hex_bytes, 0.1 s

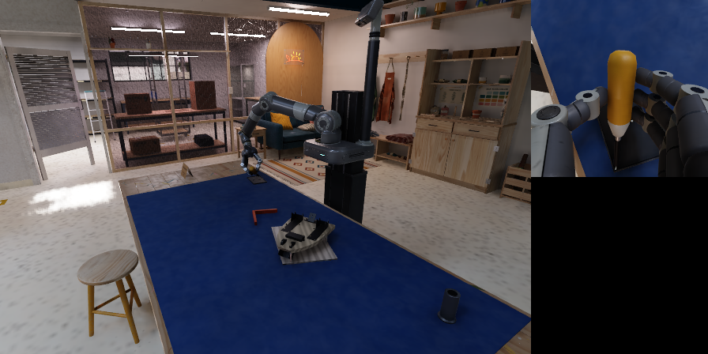R -93 602 1869, 22 75 -63, -95 31 4, 28, tips 0 -26 174, 30 26 178, 0 26 178, -30 26 178. Base. Camera 690, -1 33 94, 100 2 0

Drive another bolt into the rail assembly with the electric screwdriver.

7FA7FF7FE7CD7FD7FEE97800800800800800800800800800800800800800800800
